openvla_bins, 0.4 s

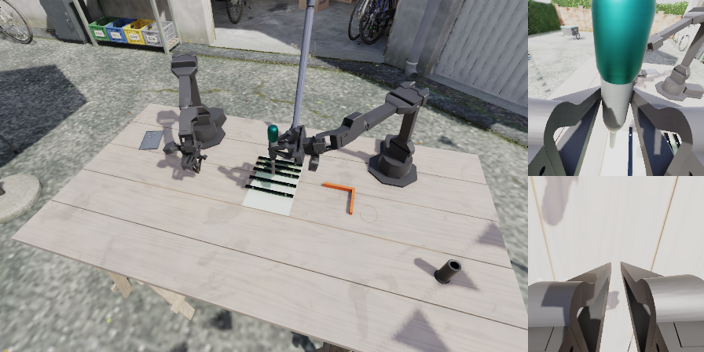R -287 -24 1190, 3 68 73, -15 73 -67, 10. L 28 -96 901, -94 7 32, 17 -72 67, 29. Camera 1683, -3 -68 -73

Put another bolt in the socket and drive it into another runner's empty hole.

61 111 146 128 122 121 40 128 128 128 128 128 128 73
